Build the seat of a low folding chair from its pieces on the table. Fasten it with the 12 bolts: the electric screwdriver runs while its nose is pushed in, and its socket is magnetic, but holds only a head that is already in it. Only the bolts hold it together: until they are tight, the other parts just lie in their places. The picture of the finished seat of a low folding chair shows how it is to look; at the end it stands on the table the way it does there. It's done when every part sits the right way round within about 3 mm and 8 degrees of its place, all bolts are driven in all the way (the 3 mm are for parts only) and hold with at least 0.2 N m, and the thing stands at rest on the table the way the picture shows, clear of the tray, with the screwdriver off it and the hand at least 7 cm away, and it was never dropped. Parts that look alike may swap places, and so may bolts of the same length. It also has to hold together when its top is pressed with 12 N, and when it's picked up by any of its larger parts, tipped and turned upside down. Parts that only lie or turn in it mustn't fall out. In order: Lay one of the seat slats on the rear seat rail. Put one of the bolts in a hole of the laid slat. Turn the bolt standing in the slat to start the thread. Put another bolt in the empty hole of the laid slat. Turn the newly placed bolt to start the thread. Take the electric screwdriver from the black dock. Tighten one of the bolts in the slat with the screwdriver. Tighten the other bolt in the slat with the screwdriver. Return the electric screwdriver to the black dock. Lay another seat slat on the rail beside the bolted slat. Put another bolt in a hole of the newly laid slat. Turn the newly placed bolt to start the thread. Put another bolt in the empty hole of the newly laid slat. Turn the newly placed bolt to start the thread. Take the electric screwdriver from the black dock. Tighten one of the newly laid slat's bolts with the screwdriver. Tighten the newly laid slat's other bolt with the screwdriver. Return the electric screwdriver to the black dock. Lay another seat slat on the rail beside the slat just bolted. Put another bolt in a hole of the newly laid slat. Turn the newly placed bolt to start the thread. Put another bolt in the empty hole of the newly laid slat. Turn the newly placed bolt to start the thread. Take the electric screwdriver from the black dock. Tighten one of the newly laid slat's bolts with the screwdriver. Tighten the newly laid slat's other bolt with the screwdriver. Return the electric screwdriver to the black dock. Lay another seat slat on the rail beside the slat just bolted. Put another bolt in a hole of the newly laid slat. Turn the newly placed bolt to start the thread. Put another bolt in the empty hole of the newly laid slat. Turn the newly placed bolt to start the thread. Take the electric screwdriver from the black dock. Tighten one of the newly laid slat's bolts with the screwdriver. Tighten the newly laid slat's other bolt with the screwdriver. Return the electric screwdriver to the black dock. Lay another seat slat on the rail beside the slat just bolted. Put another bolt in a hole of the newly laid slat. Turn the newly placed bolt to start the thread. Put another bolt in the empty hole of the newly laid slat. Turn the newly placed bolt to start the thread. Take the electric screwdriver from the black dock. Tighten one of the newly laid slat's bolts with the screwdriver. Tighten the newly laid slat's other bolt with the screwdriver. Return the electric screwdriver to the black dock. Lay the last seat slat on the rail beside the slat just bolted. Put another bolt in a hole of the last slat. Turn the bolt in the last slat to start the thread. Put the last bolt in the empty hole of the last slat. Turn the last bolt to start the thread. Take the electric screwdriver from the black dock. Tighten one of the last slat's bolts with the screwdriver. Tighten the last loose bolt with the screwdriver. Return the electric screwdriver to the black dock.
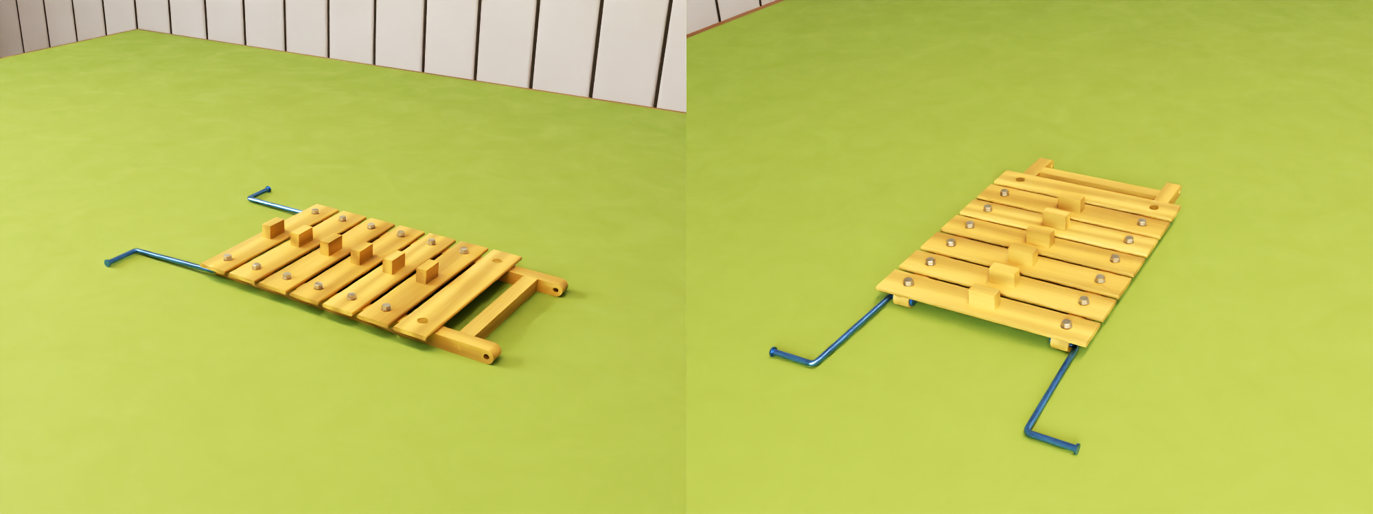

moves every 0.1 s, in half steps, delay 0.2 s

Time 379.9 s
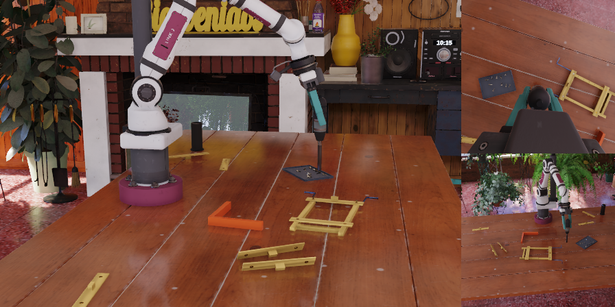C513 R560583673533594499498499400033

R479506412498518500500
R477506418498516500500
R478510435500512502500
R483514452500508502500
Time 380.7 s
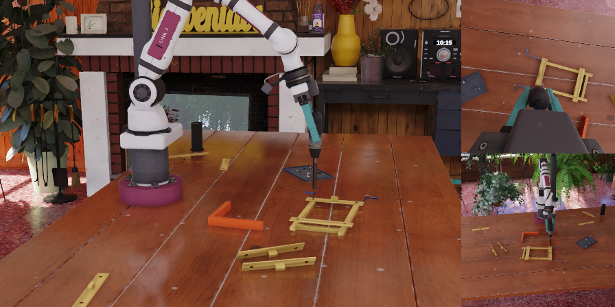C513 R552588648533594493482499402033

R500506502
R500502502
hold
hold
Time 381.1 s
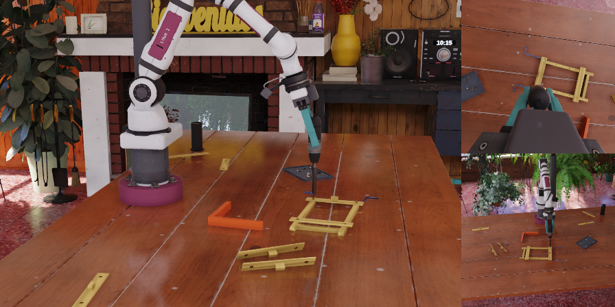C513 R552590648533594492482498402033

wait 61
R498502500
R496506499
R496508499
R498508500
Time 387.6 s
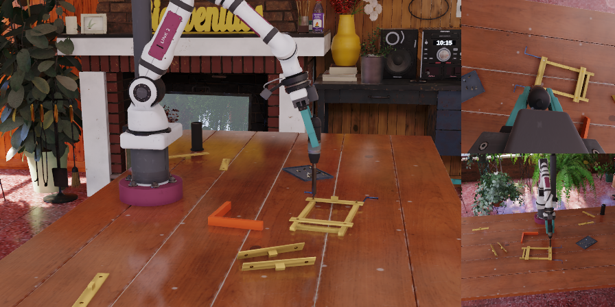C513 R552591648533594492482498402033

R500506500
R500506500
R500508500
hold
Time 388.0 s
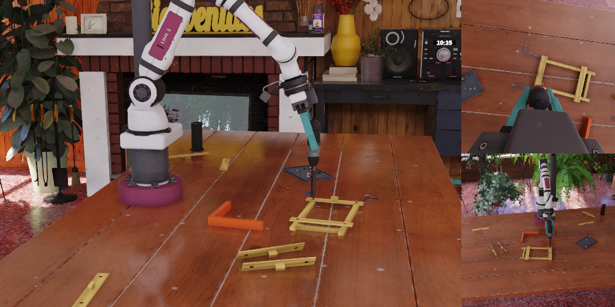C513 R552592648533594493482498402033

hold
R500506500
hold
hold
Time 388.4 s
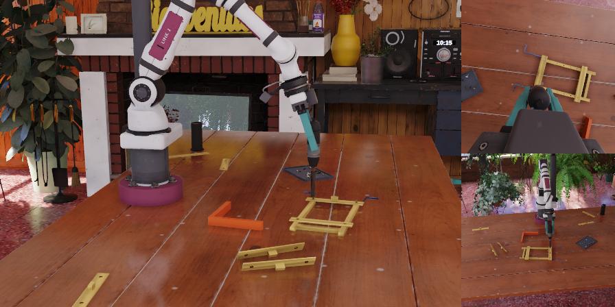C513 R552593648532594493482499402033

R500506498
hold
R498506500
hold
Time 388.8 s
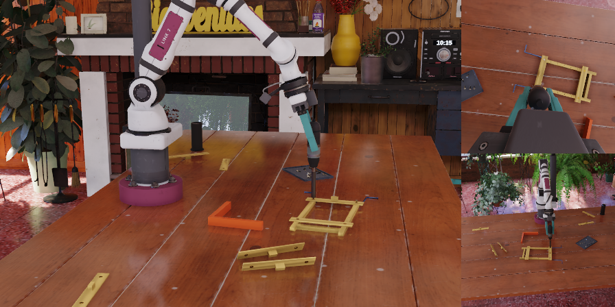C513 R552593648533594493482499402033

R500506500
hold
hold
R498506500
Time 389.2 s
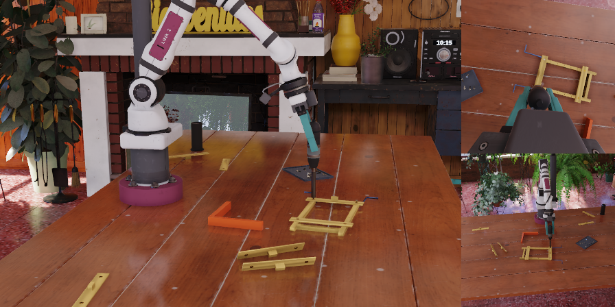C513 R552593648533594493482499402033

R498508500
hold
hold
hold
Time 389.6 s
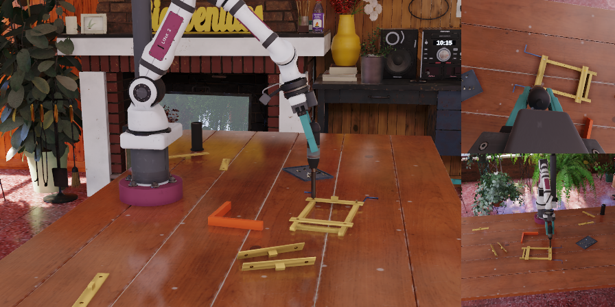C513 R552594648533594493482499402033

hold
hold
R500508500
hold
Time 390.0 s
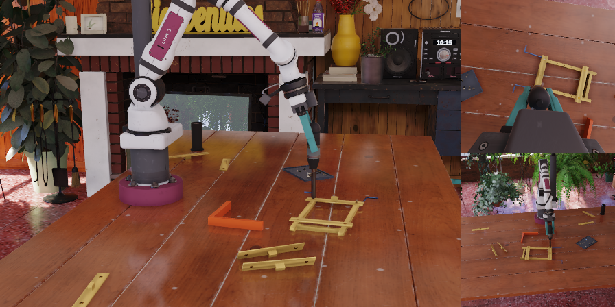C513 R552594648533594493482499402033

hold
hold
hold
hold
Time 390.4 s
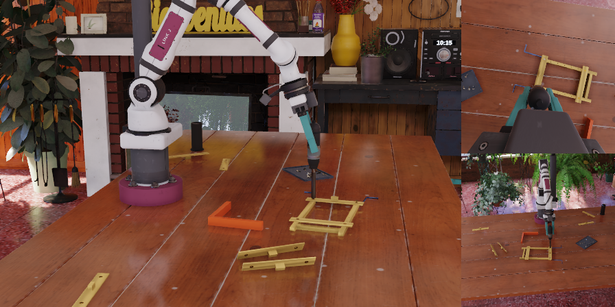C513 R552594648533594493482499402033

hold
R498508500
hold
hold
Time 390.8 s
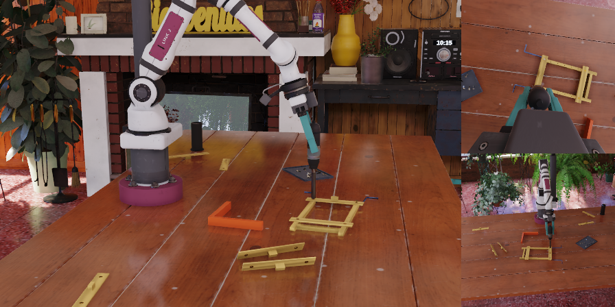C513 R552594648533594493482499402033

hold
hold
hold
R500508500
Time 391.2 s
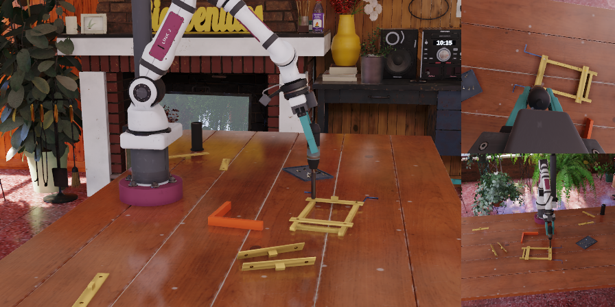C513 R552594648533594493482499402033

hold
hold
hold
hold
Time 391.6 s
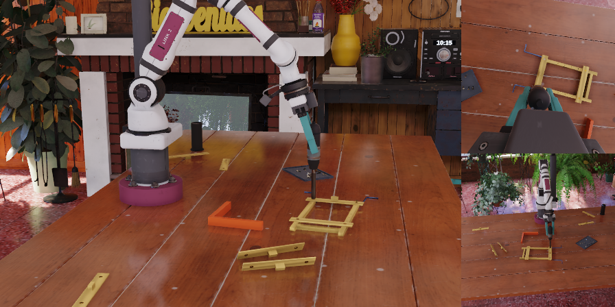C513 R552594648533594493482499402033

hold
R498508500
hold
hold
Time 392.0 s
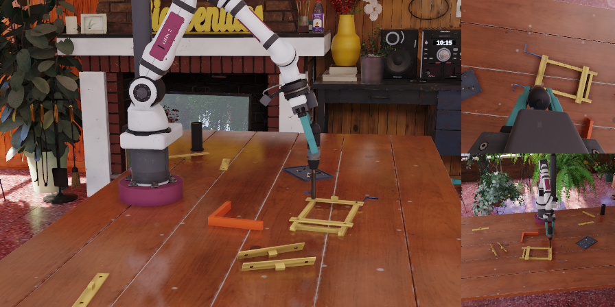C513 R552594648533594493483498401033

hold
hold
hold
hold
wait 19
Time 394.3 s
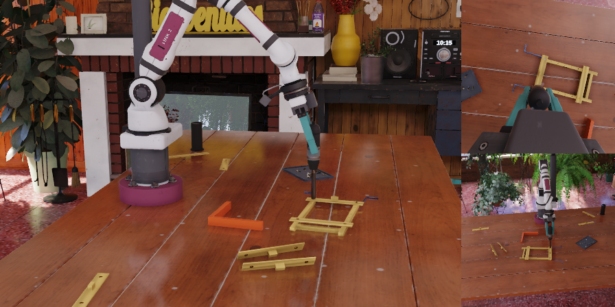C513 R552595648533594493482499402033

hold
hold
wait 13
R498504498500500502500
R501500496502500502500
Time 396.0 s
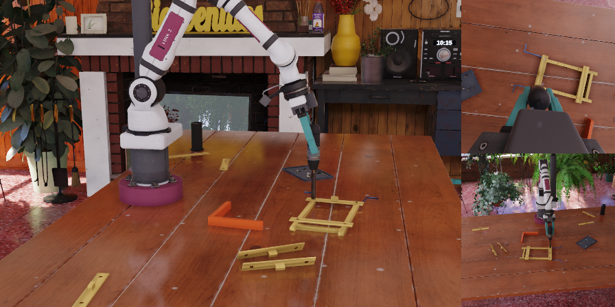C513 R552595648533594493482499402033

R503498495503500505500
R506498491505500507500
R509502485510502510500
R514502480514500513500
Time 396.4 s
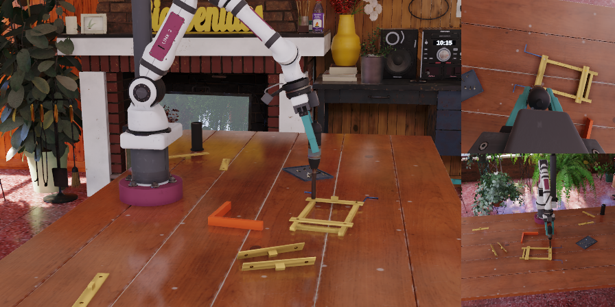C513 R553594647530595496482501402033

R516504481514500511500
R516504479512502511500
R516506479512502511500
R516508479514500511500
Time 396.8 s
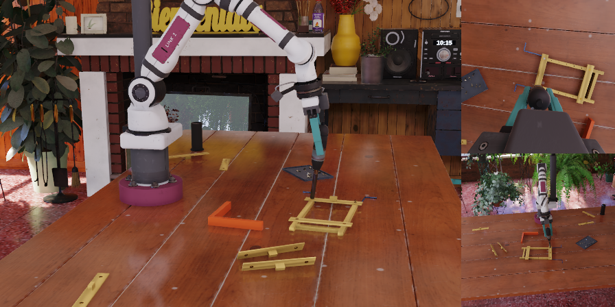C513 R556594644520598508481511402033

R516510479515500509500
R516510479515502509500
R518510481513502509500
R518508483511500506500
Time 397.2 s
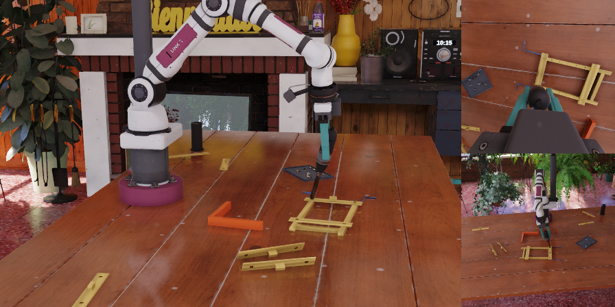C513 R558596639509597520480522405033

R515506487507500504500
R510502490506500501500
R505496495
R503488495
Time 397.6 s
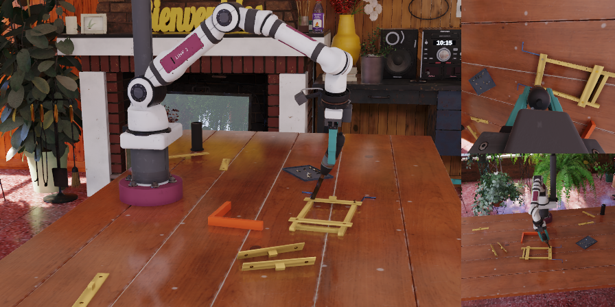C513 R561597636504596528478528406033

R505480495
R507480493
R505484495
R503490496
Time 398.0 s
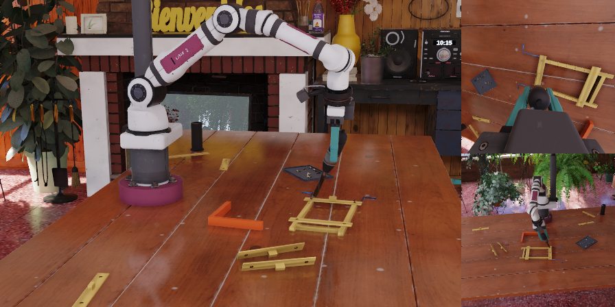C513 R562594636504596528479528406033

hold
hold
hold
hold
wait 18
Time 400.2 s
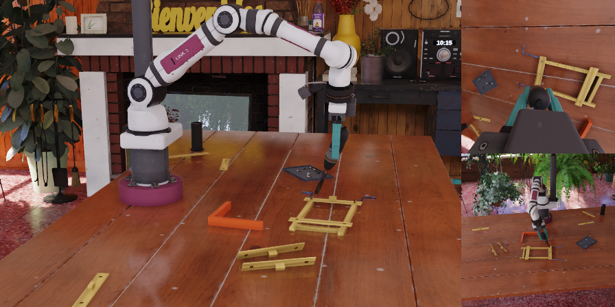C513 R563593635504596528479528406033

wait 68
R504494501498502500500
R510488502495502497500
R518482503489500492500
R527476507482500486500
R535474511477502481500
R535480511474504478500
